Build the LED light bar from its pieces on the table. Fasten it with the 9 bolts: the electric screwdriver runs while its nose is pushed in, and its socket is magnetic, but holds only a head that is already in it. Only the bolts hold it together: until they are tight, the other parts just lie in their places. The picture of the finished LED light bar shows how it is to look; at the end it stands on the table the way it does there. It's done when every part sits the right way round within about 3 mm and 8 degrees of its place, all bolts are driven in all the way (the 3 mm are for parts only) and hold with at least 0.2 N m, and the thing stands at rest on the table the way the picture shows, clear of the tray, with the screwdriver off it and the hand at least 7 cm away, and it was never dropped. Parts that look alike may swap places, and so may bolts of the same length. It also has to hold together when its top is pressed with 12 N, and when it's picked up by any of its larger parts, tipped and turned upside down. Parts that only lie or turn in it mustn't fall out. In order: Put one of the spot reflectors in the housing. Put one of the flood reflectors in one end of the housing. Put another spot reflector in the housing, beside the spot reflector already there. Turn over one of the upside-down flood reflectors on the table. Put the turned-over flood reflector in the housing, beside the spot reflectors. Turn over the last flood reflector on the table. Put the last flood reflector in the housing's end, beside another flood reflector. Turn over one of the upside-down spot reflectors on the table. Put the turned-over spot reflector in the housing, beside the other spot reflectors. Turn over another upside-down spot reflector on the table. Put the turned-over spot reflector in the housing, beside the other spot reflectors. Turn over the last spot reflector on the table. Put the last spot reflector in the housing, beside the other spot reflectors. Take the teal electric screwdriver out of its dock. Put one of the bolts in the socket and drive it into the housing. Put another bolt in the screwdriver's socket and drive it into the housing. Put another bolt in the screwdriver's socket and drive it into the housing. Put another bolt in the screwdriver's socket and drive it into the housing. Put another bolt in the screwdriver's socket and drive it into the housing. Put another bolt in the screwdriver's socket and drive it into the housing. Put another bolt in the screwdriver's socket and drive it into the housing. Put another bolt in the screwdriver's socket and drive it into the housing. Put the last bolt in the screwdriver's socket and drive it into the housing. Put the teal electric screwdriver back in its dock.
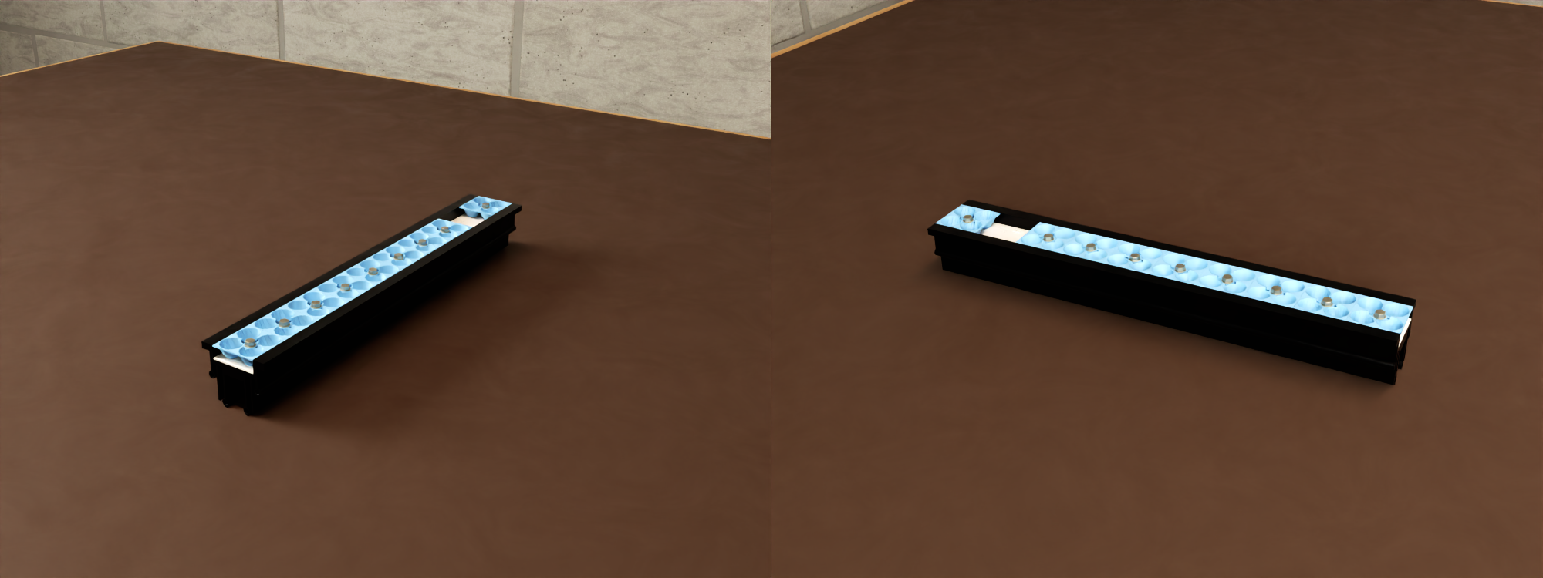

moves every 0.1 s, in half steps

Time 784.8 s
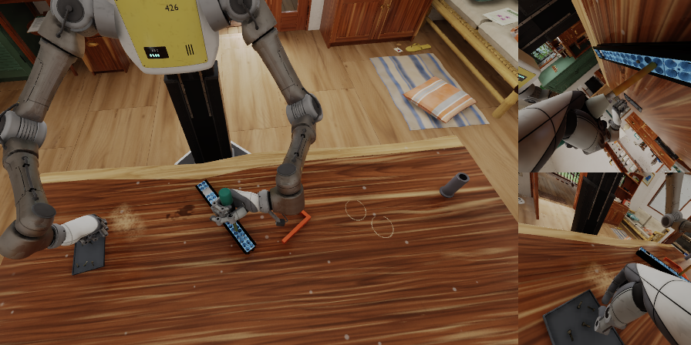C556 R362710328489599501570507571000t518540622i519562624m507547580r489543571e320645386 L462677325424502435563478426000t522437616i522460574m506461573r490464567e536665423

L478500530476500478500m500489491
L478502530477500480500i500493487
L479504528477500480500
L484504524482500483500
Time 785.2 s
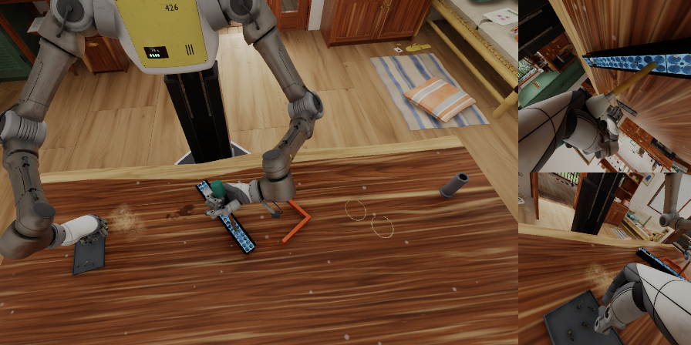C556 R362710328489599501570507571000t518540622i519562624m507547580r489543571e320645386 L458678330424501435559457431000t522437616i521460574m506461574r490464567e538666428

L492502513490500488500
L497498505
L502490499502500499500
L506482498508500504500
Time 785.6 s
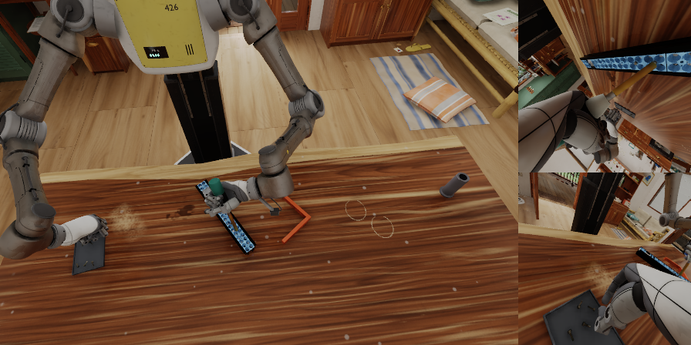C556 R362711328489599501570507571000t518540622i519562624m507547580r489543571e320645386 L458678331424501435558454433000t522437616i521460574m506461573r490464567e539666429

L514476491516500510500
L524476482524500516500
L532478475529500520500
L534484475531500524500
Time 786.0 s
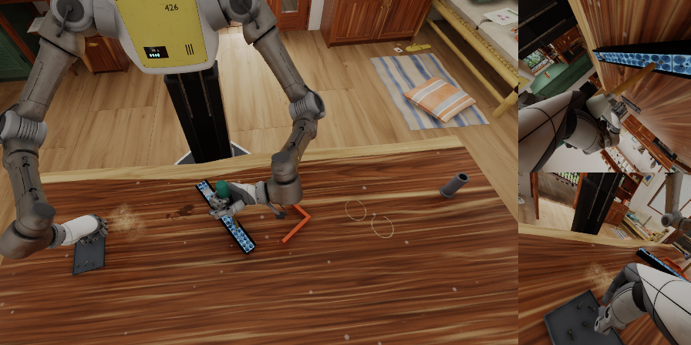C556 R362710328489599501570507571000t518540622i519562624m507547580r489543571e320645386 L463673327424503435563475426000t522437616i521460574m506461573r490464567e539664425

L533488477528500523500e492486469
L530492482524500517500m501489490
L521494487516500512500
L510500493511500507500
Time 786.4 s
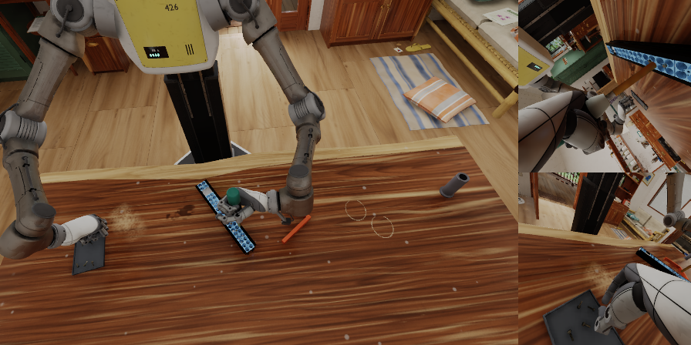C556 R362710328489599501570507571000t518540622i519562624m507547580r489543571e320645386 L468672323424503435564494424000t522437616i521460574m506461573r490464567e538662421

Lr499491492
hold
Lm500489490
hold
L501496502
hold
hold
Lm499489490
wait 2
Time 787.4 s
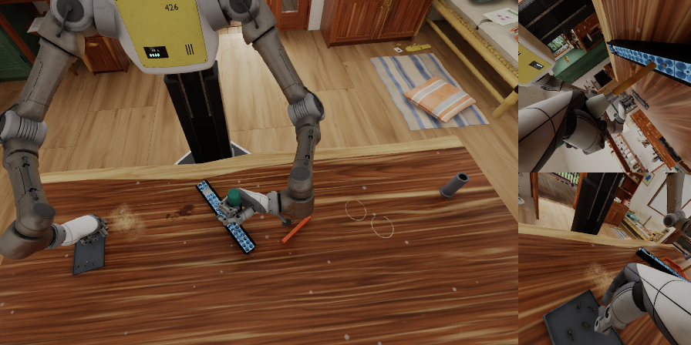C556 R362710328489599501570507571000t518540622i519562624m507547580r489543571e320645386 L468672323424503435564495424000t522437616i521460574m506461574r490464567e537662420

hold
hold
hold
hold
hold
hold
Lm500489491
hold
hold
Li501493487
hold
Lm501489490
hold
hold
hold
hold
Lm500489490
hold
hold
hold
hold
Lm499489490
hold
hold
hold
hold
hold
Lr500491491
hold
hold
Li500493487
hold
Lm500489491
hold
hold
Lr499491492
hold
hold
hold
hold
hold
Lm501489490
hold
hold
hold
hold
Lm500489490
Lr499491491
hold
hold
Lm499489490
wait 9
Lr499491492
Lm500489491
hold
hold
hold
hold
hold
Lm501489490
hold
hold
hold
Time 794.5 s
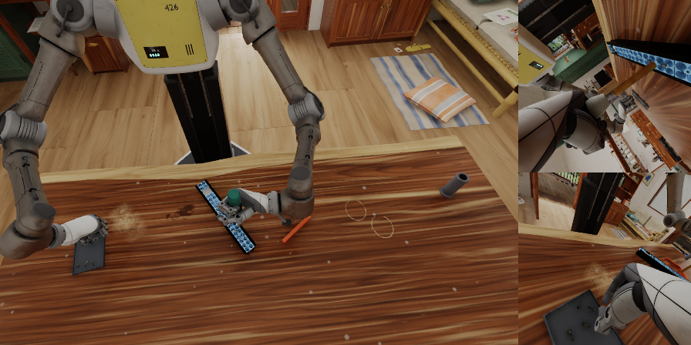C556 R362710328489599501570507571000t518540622i519562624m507547580r489543571e320645386 L468672323424503435564495424000t522437616i521460574m506461573r490464567e537662420

hold
Lm500489490
hold
hold
hold
hold
Li501493486
Lm499489490
hold
hold
hold
hold
hold
Lr499491491
hold
hold
hold
Lm500489491
hold
hold
hold
hold
hold
Li500493487
hold
hold
Lm501489490
hold
hold
Lr500491492
hold
Lm500489490
hold
hold
hold
Lr499491492
Lm499489490
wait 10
Lm500489491
hold
hold
hold
Lr499491491
hold
hold
hold
hold
hold
hold
Li501493487m501489490
hold
hold
hold
Lm500489490
hold
hold
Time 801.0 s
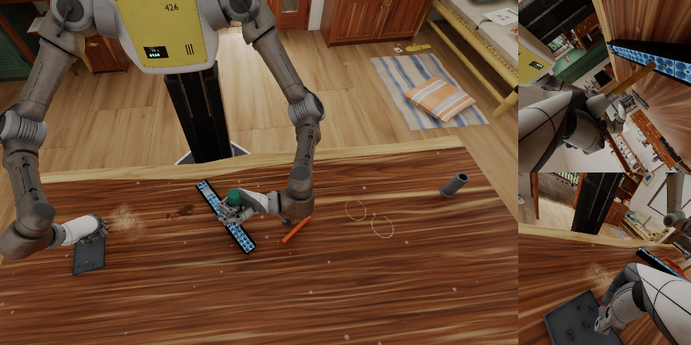C556 R362710328489599501570507571000t518540622i519562624m507547580r489543571e320645386 L468672323424503435564495424000t522437616i522460574m506461573r490464567e537662420

hold
hold
Lm499489490
hold
hold
Lr499491492
hold
hold
hold
hold
Li500493487
hold
hold
hold
Lm500489491
hold
hold
hold
hold
hold
hold
hold
hold
hold
Lm501489490
hold
hold
hold
hold
Lm500489490
hold
hold
hold
hold
Lm499489490
hold
hold
hold
hold
hold
hold
hold
Lm500489490
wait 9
Lr500491491
Lm501489490
hold
hold
hold
Li501493487
Lm500489491
Lr499491492
hold
hold
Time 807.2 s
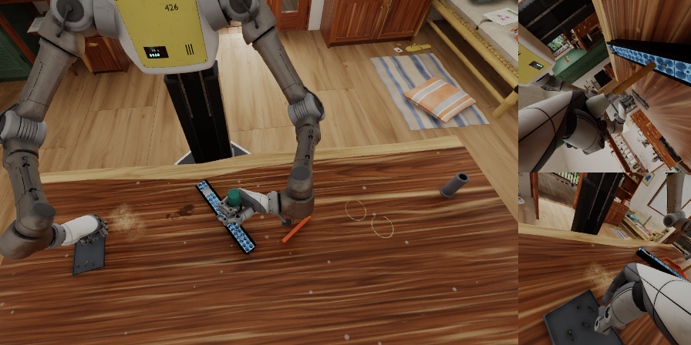C556 R362710328489599501570507571000t518540622i519562624m507547580r489543571e320645386 L468672323424503435564495424000t522437616i522460574m506461573r490464567e537662420

Lm499489490
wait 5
Lr499491492
hold
hold
hold
hold
Li500493486
hold
R499500504
R496504508
R492512509
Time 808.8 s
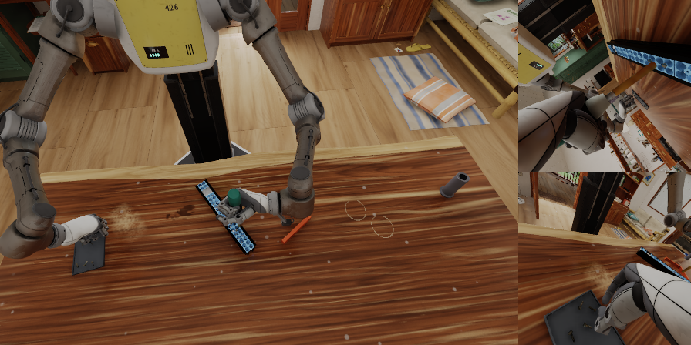C556 R362711329489599501570507571000t518540622i519562624m507547580r489543571e320645387 L468672323424503435564495424000t522437616i521460574m506461573r490464567e537662420

R487520512498498501500
R487524512
R488522510 Lm500489491
R494516506
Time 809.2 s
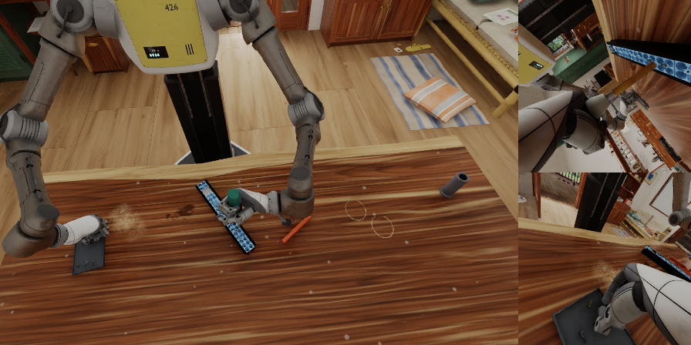C556 R359716330489599501570507571000t518540622i519562624m507547580r489543571e319647389 L468672323424503435564495424000t522437616i521460574m506461573r490464567e537662420

R497510505
R499504503
hold
Lr499491491
hold
hold
Li500493487m501489490
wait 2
R501500502
R501502502 Lm500489490
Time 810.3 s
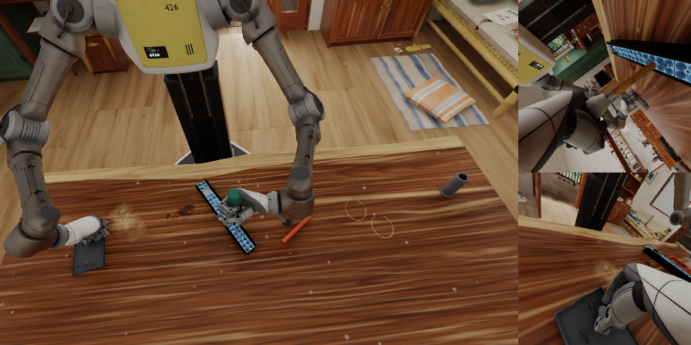C556 R359718330489599501570507571000t518540622i519561623m507547580r489543571e319648389 L468672323424503435564495424000t522437616i521460574m506461573r490464567e537662420

R501504502i500501501
Ri500500501
R499502503t500504500i500497501
Ri500497501
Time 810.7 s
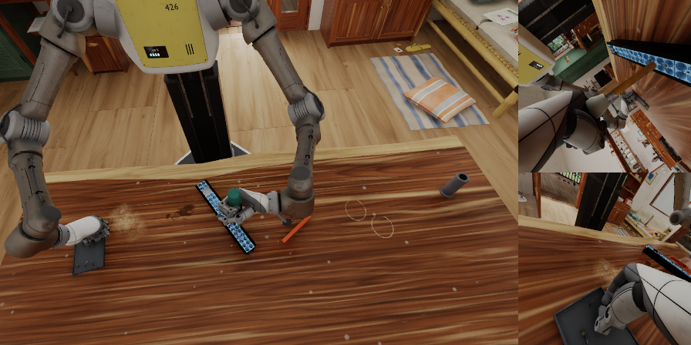C556 R359718330489599501570507571000t518540622i519560623m507547580r489543571e320648389 L468672323424503435564495424000t522437616i521460574m506461573r490464567e537662420

Rt501504501i500496501 Li501493487
Rt499500500i500501501 Lm499489490
Rt500503499i500498499m500500499r500500499
Rt500504498i500498499m500500496r500500497
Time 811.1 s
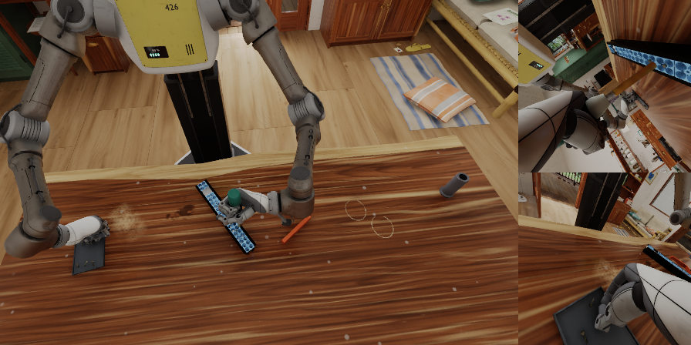C556 R359718330489599501570507571000t518543622i520557623m507547580r489543571e320648389 L468672323424503435564495424000t522437616i522460574m506461573r490464567e537662420

hold
Rt500503499m500500497r500500497
R499502503m500500497r500500497
Rm500500497r500500497
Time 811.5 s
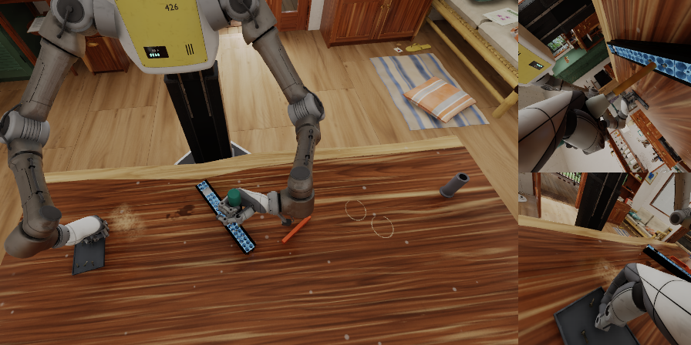C556 R359718330489599500570508571000t519544622i520556623m507547575r489543567e319648389 L468672323424503435564495424000t522437616i522460574m506461573r490464567e537662420

Rm500500497r500501497
Rm500500498
hold
Rm500500499r500501499 Lm500489491
Re516512499
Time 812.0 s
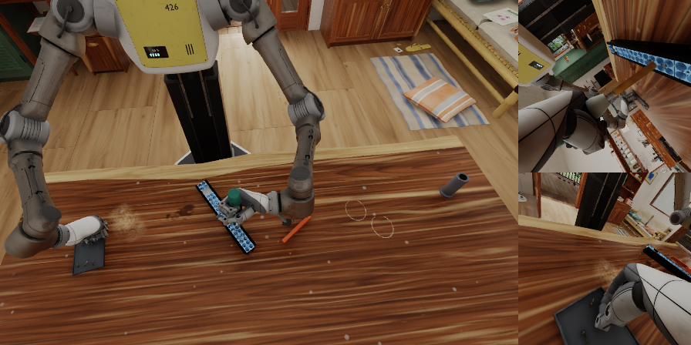C556 R359718330489599500570508571000t519544622i520556623m507547572r489544564e320648389 L468672323424503435564495424000t522437616i522460574m506461573r490464567e537662420

Li500493487r499491492
hold
hold
R499496503
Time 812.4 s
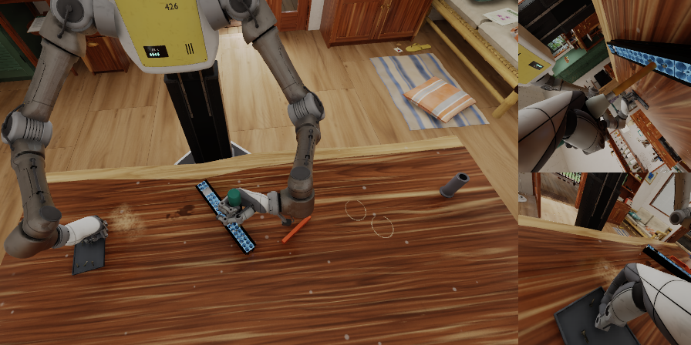C556 R359718330489599501570507571000t519544622i520556623m507547572r489545564e321649390 L468672323424503435564495424000t522437616i521460574m506461574r490464567e537662420

R499490504t500502499
R499484504t500503499i501497499
R499484503t500503499
Rt500503499
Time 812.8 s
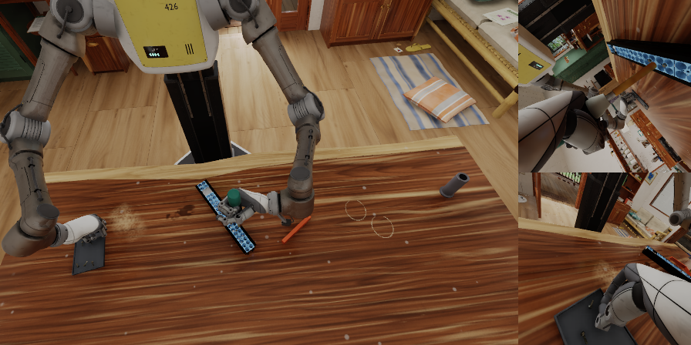C556 R359716331489599501570508571000t519544622i520556623m507547572r489545564e320648390 L468672323424503435564495424000t522437616i521460574m506461574r490464567e537662420

R501494502t500503499
Rt500503499
Rt500503499
Rt500503499 Lm501489490
Rt500503499
Rt500503499
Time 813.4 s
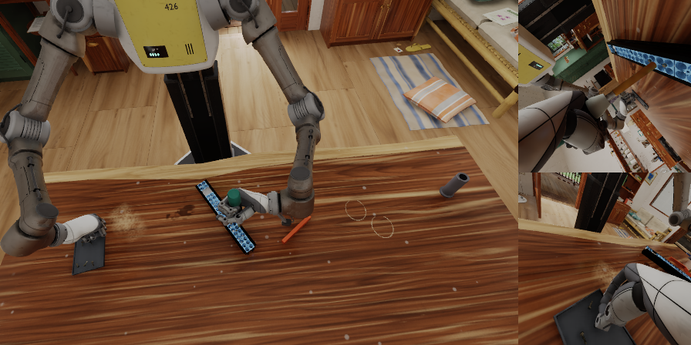C556 R359715331489599501570507571000t519544622i520556623m507547572r489545564e319648390 L468672323424503435564495424000t522437616i521460574m506461573r490464567e537662420

Rt500503499
Rt500503499
Rt500503499 Lm500489490
Rt500503499
Rt500503499
hold
hold
Lm499489490
hold
hold
hold
hold
Lr500491491
hold
hold
Lm500489490
Li501493487
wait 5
Ri500497498 Lr499491492
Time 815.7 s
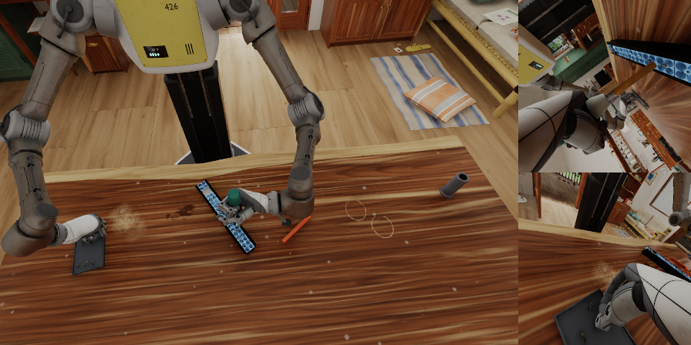C556 R359715331489599501570507571000t519544622i520556623m507547572r489545564e319648390 L468672323424503435564495424000t522437616i522460574m506461573r490464567e537662420

hold
hold
hold
hold
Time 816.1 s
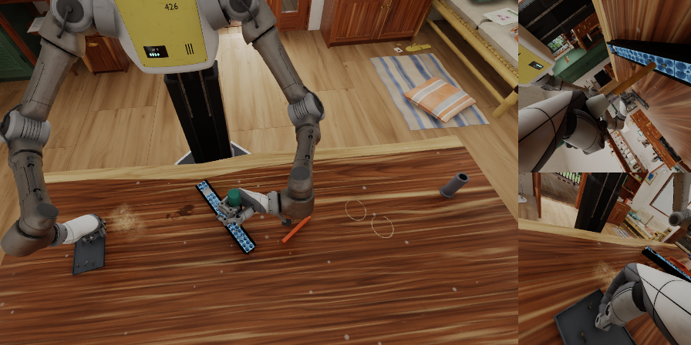C556 R359715331489599501570507571000t519544622i520556623m507547572r489545564e319648390 L468672323424503435564495424000t522437616i522460574m506461573r490464567e537662420

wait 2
R503498503499498498500
R506496506497498497500
R512494511493500492500
R516492512488500487500 Lm500489491
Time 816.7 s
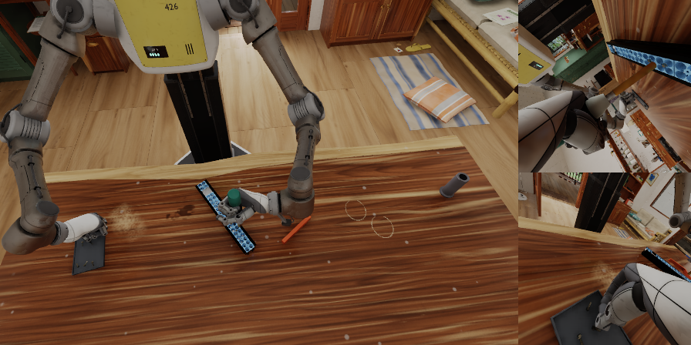C556 R360715331492600498569507572000t519544622i520556623m507547572r489545564e318649392 L468672323424503435564495424000t522437616i522460574m506461573r490464567e537662420

R519490515487498485500 Li500493487
R521488519486498483500 Lr499491492
R521488519486498483500
R523490518486498483500
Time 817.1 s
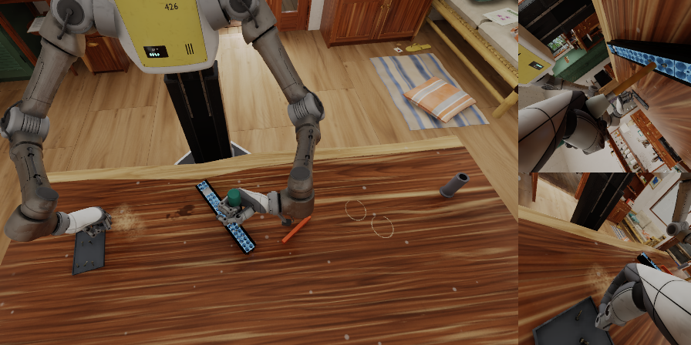C556 R364713333501599489569507572000t519544622i520556623m507547572r489545564e313651398 L468672323424503435564495424000t522437616i521460574m506461574r490464567e537662420

R524490516486498483500
R522490516486500483500
R522490516486500483500
R520490517486498481500
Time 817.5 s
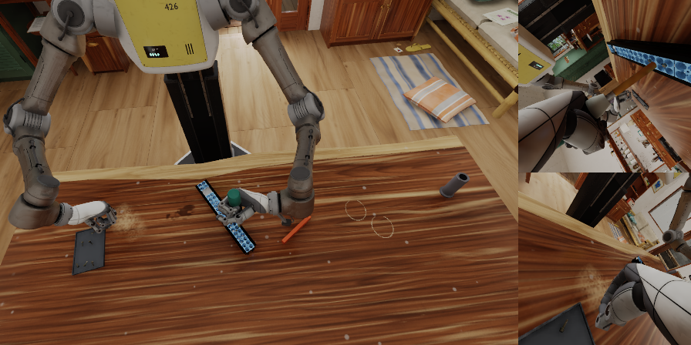C556 R370711336514597478570506572000t519544622i520556623m507547572r489545564e310654405 L468672323424503435564495424000t522437616i521460574m506461574r490464567e537662420

R520490517486498481500
R520490517486498483500 Lm500489490
R520490517486500483500t500502499
R522492516486500483500 Lr499491491
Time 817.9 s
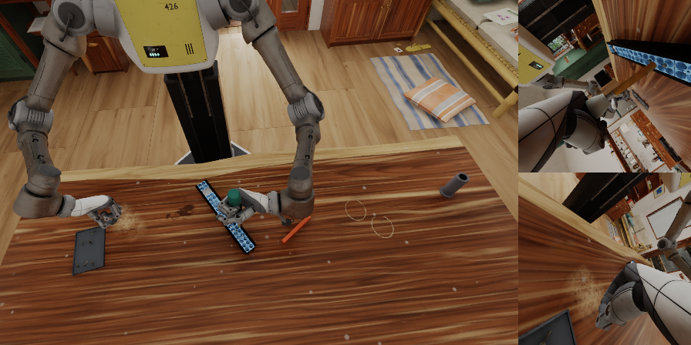C556 R375709339526591469569505572000t519544622i520556623m507547572r489545564e308657412 L468672323424503435564495424000t522437616i521460574m506461573r490464567e537662420

R521492514486498483500
R521492514486498483500
R522490516486500483500t500503499
R523490518486500483500t500503499 L499496503
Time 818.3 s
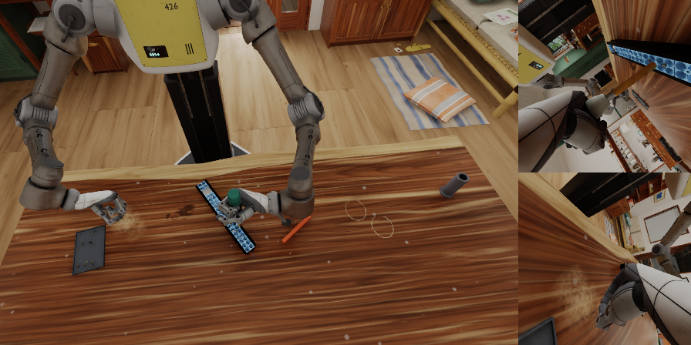C556 R380707341537584461569503572000t519544622i520556623m507547572r489545564e307660419 L468672323424503435564495424000t522437616i521460574m506461573r490464567e537662420

R522490516484500484500t500503499 L497486503
R522490516484500484500t500503499 L493474504
R520492517486498483500t500503499 L480456509502502499500
R520492517486498483500t500503499 L464444513502504499500e507492489
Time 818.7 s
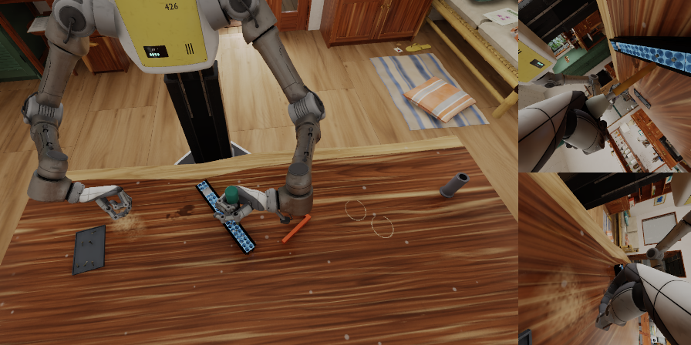C556 R385705344546575452570503572000t519545622i520556623m507547572r489545564e307664426 L466668323423504436564496423000t522437616i521460574m506461573r490464567e538661420

R522492516486500483500t500503499 L441444519
R522492516486500483500t500503499 L424452526500504500500
R522492516484500484500t500503499 L414458532500504500500e484504490
R524494516484500484500t500503499 L412462534500504500500
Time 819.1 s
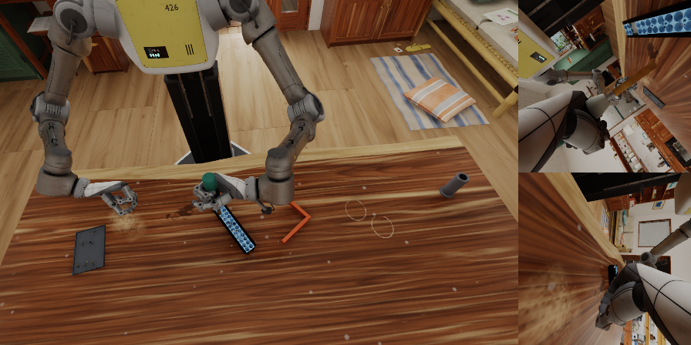C556 R390703346553565446570502572000t519545622i520556623m507547572r489545564e308668433 L454658327422504438562496422000t522437616i521460574m506461573r490464567e537662419

R524494516486500483500t500503499 L412470532500504500500
R522492516486500483500t500503499i501496498 L411480530500504500500e472506484
R522492516486500483500 L409488531500504500500
R521492514486500483500t500503499 L408492533500506500500
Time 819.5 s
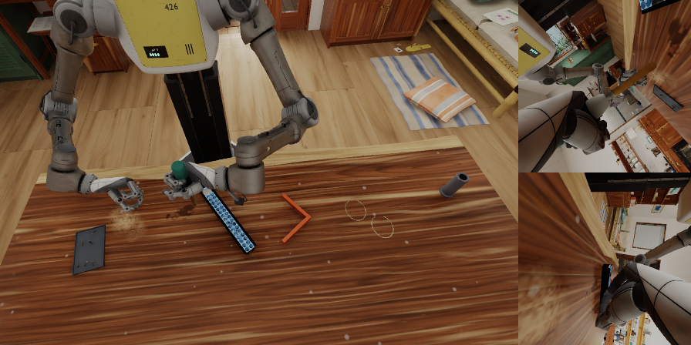C556 R395701349561551440570501572000t519545622i520556623m507547572r489545564e311671440 L432653334420503440560496420000t522437616i521460574m506461573r490464567e531663416

R521492514486500483500t500503499 L408496535
R522492516484500484500t500503499 L408498533502504499500e462510480
R524494517484500484500t500503499 L408498533502504499500
R524494516486500483500t500503499 L407498532501504497500
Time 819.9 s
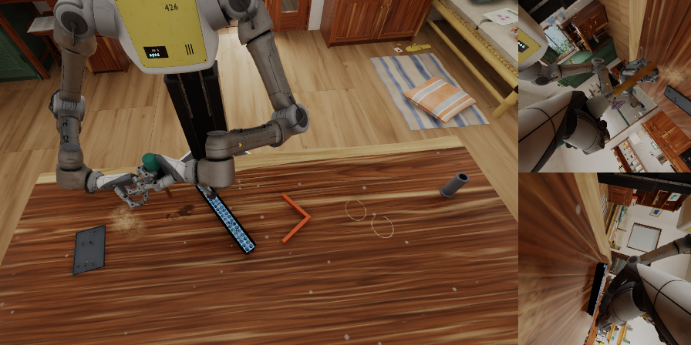C556 R400699352566537435570500571000t519545622i520556623m507547572r489545564e315676446 L412653341418503443557496418000t522437616i521460574m506461573r490464567e523666413

R523492514486500483500t500503499 L412500528499504498500r499491492
R523492514487500485500t500503499 L420506525
R518494511490500488500 L445518519502502499500
R511496507494500494500 L471526513
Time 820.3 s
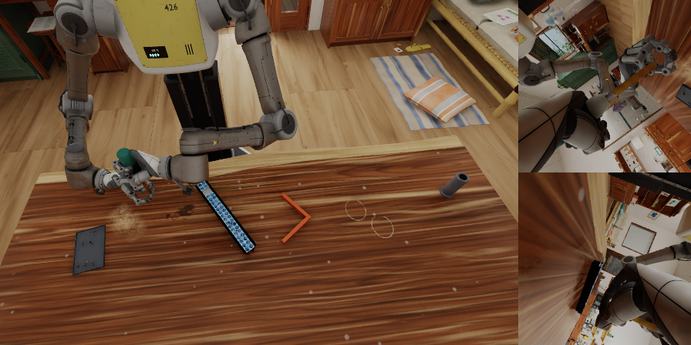C556 R404697354570524432570499571000t519545622i520556623m507547572r489545564e320679451 L395655345417503444555496417000t522437616i521460574m506461573r490464567e513669410

R506498505497500497500 L492526507
L499520504
hold
hold
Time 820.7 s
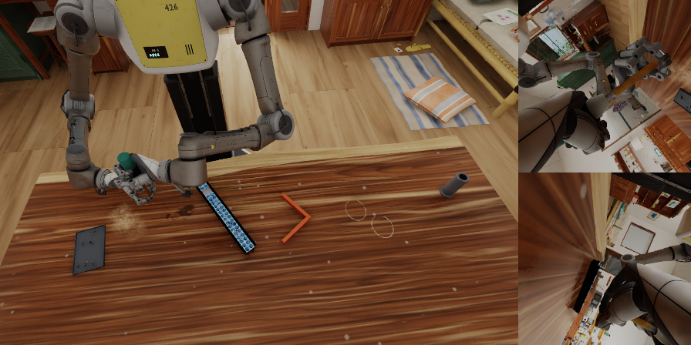C556 R405697354570522432570499571000t519545622i520556623m507547572r489545564e320679451 L394659346417503445555496417000t522437616i521460574m506461573r490464567e511670412

Li501493487
L503498501499500498500
R503498501
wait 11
Li500493487
hold
hold
hold
hold
Lr500491492
hold
hold
hold
hold
Lr499491492
hold
hold
hold
Lm500489491
hold
hold
hold
hold
hold
hold
hold
hold
Li501493487
hold
hold
hold
hold
Lr499491492
hold
hold
hold
hold
hold
Li500493487
hold
hold
hold
hold
hold
hold
hold
Lm499489490
hold
hold
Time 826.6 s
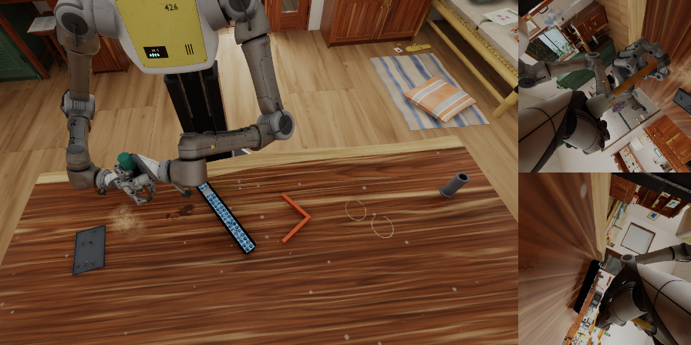C556 R405697354570522432570499571000t519545622i520556623m507547572r489545564e320679451 L394659346417503445555496417000t522437616i521460574m506461573r490464567e511670412

L499498504500502500500
L495498506499506498500
R501496502 L491500505499508498500
R499494503 L487502504499512498500
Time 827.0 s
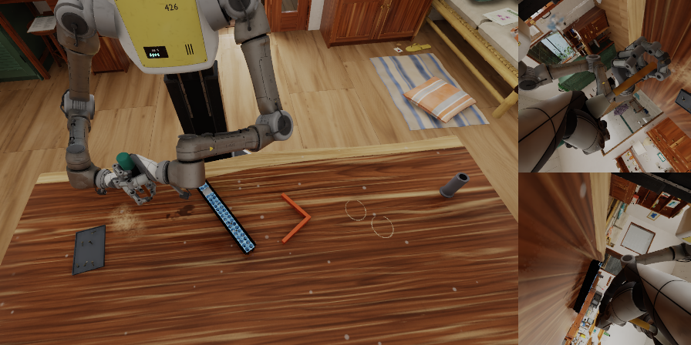C556 R405697354570522432570499571000t519545622i520556623m507547572r489545564e320679451 L393660347415503448552495415000t522437616i521460574m505461573r490464567e510670410

L487504506499512498500m500489490
L491502505497510499500
R501496502 L495500504499508498500
hold
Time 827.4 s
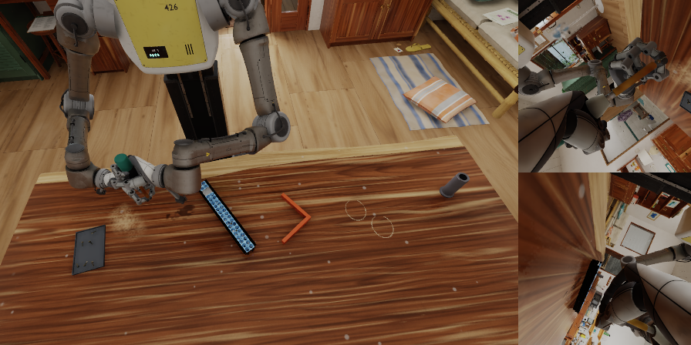C556 R405697354570522432570499571000t519545622i520556623m507547572r489545564e320679451 L390661347411503454546494411000t522437616i521460574m506461573r490464567e508668408

hold
Li501493487
L501496504500500500500
hold
Lm500489491
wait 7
Lm501489490
hold
hold
Li500493487
hold
Lm500489491
hold
hold
Lm499489490
hold
hold
